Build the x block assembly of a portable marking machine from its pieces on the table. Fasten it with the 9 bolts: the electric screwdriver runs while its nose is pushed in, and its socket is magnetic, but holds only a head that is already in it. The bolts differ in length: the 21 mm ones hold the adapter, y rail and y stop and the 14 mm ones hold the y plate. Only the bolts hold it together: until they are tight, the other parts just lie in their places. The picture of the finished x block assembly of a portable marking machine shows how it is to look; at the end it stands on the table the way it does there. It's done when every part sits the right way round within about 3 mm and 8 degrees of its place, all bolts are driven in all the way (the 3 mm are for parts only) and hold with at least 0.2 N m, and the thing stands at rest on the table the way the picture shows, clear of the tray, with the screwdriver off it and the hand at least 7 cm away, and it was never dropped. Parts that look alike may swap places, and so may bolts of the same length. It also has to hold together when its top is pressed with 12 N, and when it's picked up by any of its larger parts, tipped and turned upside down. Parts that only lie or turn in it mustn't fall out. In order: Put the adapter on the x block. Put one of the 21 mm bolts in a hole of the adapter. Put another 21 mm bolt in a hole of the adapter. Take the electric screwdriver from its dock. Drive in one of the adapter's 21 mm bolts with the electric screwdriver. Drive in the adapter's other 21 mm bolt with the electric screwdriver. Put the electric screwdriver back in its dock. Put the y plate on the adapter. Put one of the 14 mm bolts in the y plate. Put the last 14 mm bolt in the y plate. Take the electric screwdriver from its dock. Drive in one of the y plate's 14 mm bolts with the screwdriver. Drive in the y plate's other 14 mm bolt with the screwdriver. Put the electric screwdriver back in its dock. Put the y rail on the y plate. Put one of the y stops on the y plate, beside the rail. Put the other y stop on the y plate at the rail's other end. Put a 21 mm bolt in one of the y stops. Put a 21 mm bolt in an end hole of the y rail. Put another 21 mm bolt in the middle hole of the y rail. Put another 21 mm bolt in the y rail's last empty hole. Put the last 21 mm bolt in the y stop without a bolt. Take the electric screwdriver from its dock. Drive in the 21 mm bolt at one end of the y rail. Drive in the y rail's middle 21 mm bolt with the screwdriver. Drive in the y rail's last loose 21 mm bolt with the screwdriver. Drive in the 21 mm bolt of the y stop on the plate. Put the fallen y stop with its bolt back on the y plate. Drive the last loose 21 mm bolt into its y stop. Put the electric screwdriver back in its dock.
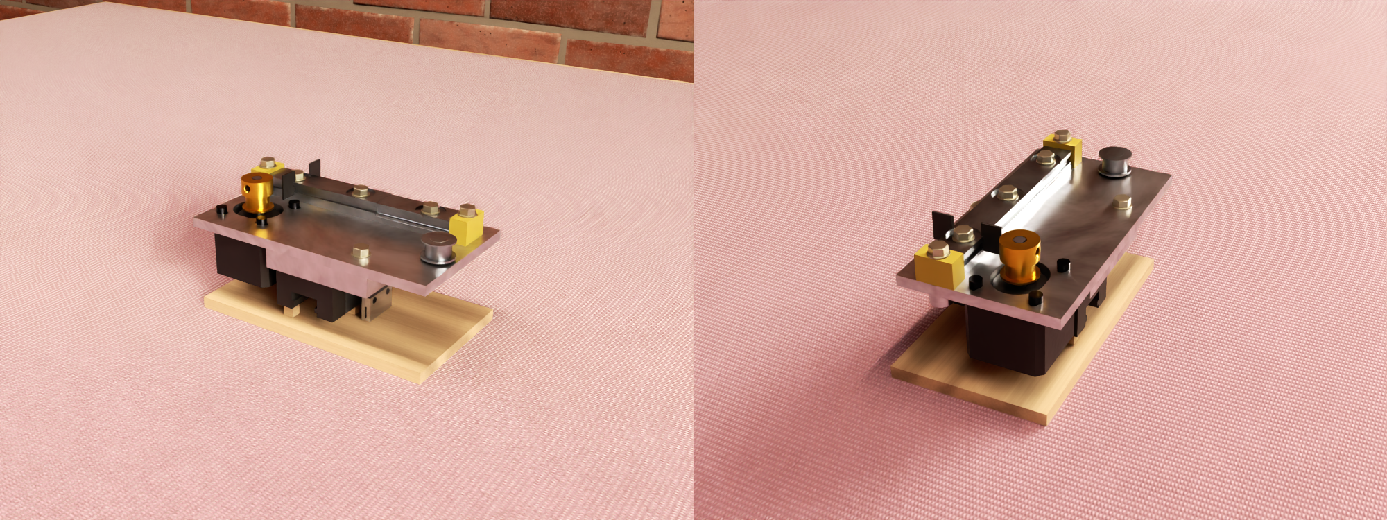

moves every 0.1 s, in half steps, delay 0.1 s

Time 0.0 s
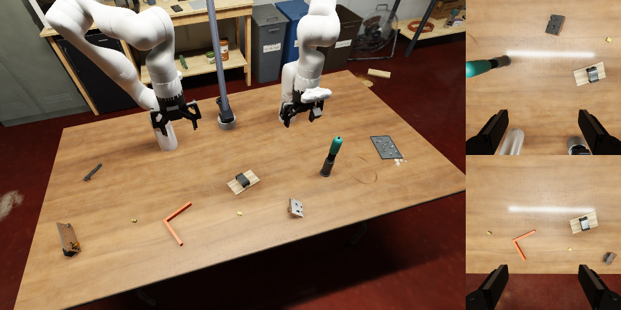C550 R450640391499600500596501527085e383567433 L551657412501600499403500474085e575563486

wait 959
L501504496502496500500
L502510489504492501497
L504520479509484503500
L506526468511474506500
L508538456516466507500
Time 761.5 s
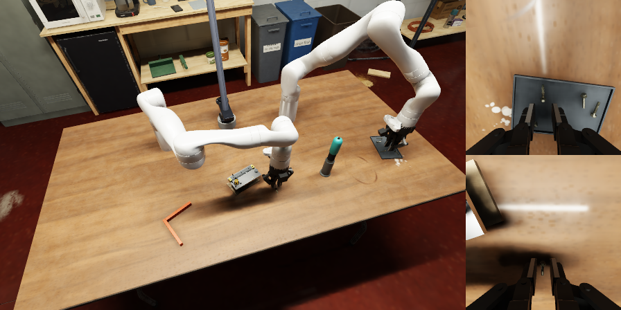C550 R534729395499600501597501526018e457649378 L671727442499600500485500599022e617591457

R498514498500502500500
R500512500
R502510500
hold
R500504500
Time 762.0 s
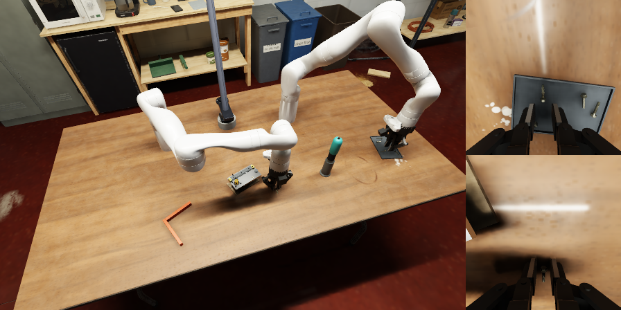C550 R534732395499600501597501525018e457651378 L671727442499600500485500599022e617591457

hold
hold
R500500500500500500482
hold
hold
hold
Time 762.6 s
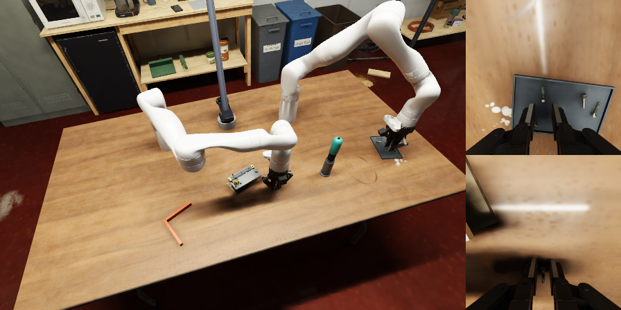C550 R534732395499600501597500525009e457652378 L671727442499600500485500599022e617591457

hold
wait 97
R500498500
R500494500
R498484500
R496474503504502501500
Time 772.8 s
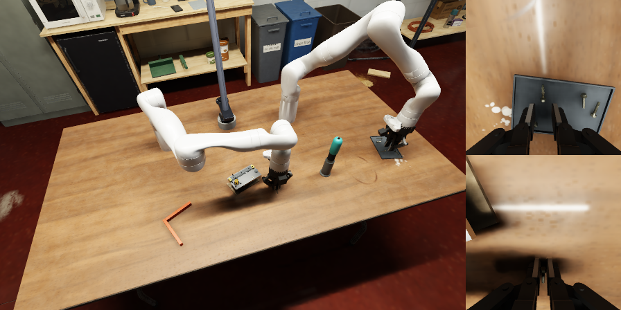C550 R534731395499600501597501525008e457651378 L671727442499600500485500599022e617591457

R495466505511504502500
R492460510519506503500
R484458515529508505500e488508492
R479460518540510507500
R471466521548514508500
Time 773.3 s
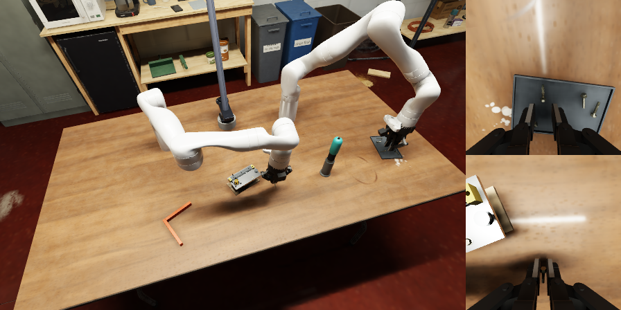C550 R531722397497599517598500520008e455649377 L671727442499600500485500599022e617591457

R468466524552516507500
R466468524556516504500
R466468524556516504500e468558481
R468468524555516502500
R468472526557514500500
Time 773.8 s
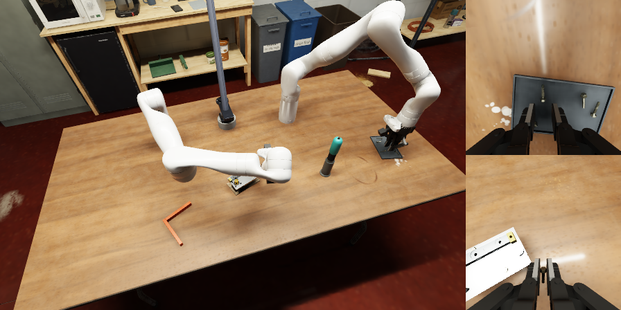C550 R523712403498580560600498506008e448658372 L671727442499600500485500599022e617591457

R468476524557514498500
R467480522557516498500
R468482524556516496500e441598490
R469484522554516494500
R473490519550514493500
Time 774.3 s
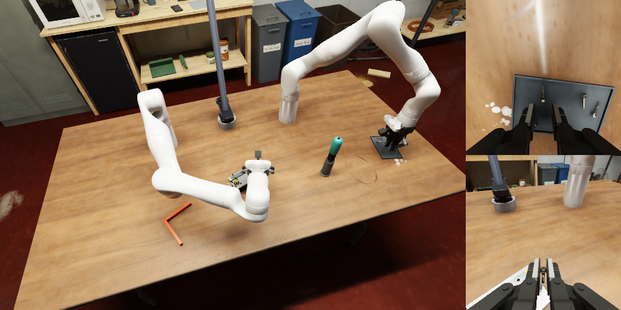C550 R514706409510543590600497491008e435678368 L671727442499600500485500599022e617591457

R476496514544512494500e450576505
R482506513534508496500e460554505
R487514508522506496500
R493520505512502498500e485522505
R496522501
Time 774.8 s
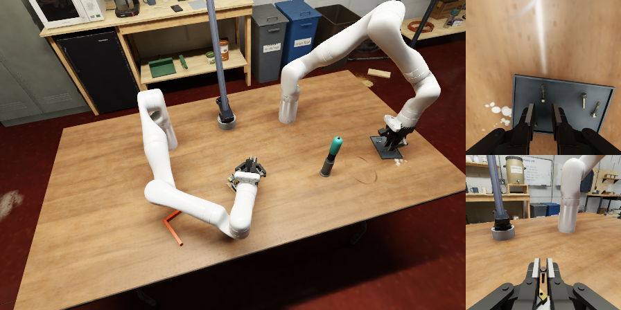C550 R509707413519514597598497481008e423696369 L671727442499600500485500599022e617591457

R500518500e500498500
R500512500
R500506500
R500504500
hold
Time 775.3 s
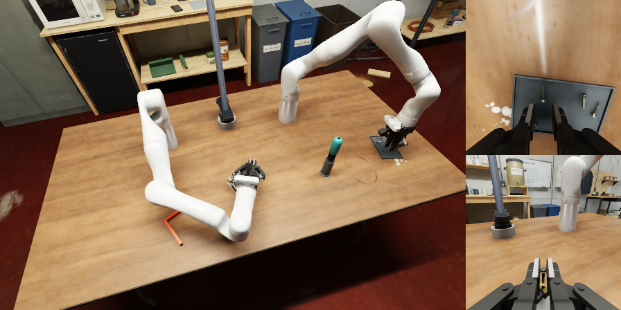C550 R509711413519513597598498482008e423696369 L671727442499600500485500599022e617591457

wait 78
R500502500
R500504498
R500504498
R500504498
R500506500
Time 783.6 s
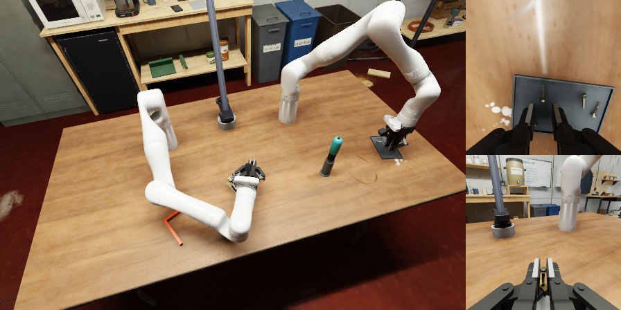C550 R509711412519513597598498482008e423697369 L671727442499600500485500599022e617591457

hold
R500504500
R500502498
R498500498
R498500498
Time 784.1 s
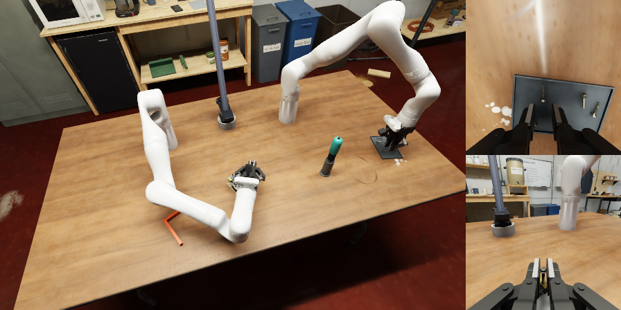C550 R509712412518513597598498482008e423697369 L671727442499600500485500599022e617591457

hold
R500502500
hold
R502502500
R502502500
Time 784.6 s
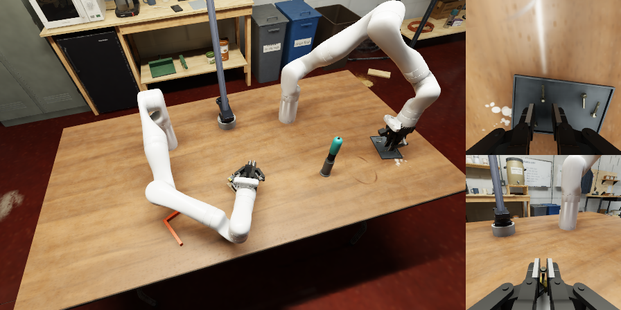C550 R509713412519513597598498482008e423697369 L671727442499600500485500599022e617591457

R502502498
R500502498
R498504498
hold
R498504502
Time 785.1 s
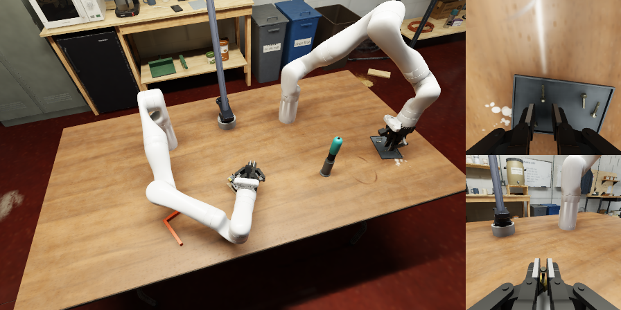C550 R509713412519513597598497482008e423697369 L671727442499600500485500599022e617591457

R499506504
R499508506
R499512504
R499516504
R500500502500500500500
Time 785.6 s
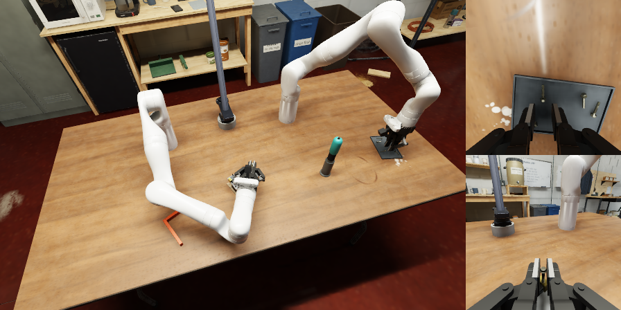C550 R509713412519512597598497481008e423697369 L671727442499600500485500599022e617591457

hold
hold
hold
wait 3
R500500502500500502500
R498502500
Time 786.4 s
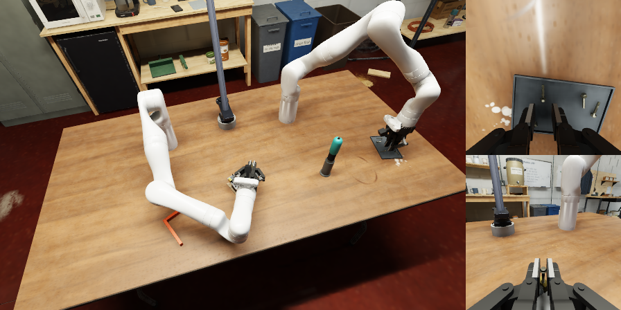C550 R509713412519512597598497481008e423697369 L671727442499600500485500599022e617591457

R498504500
R500506498
R502508500
R502508502
hold
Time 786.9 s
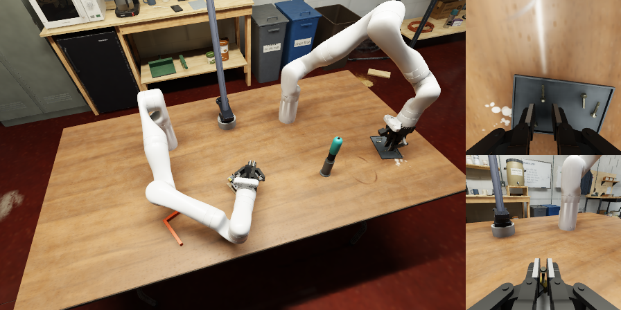C550 R509713412519512598598497481008e423698369 L671727442499600500485500599022e617591457

R501506504
hold
R498504502
hold
R498504498
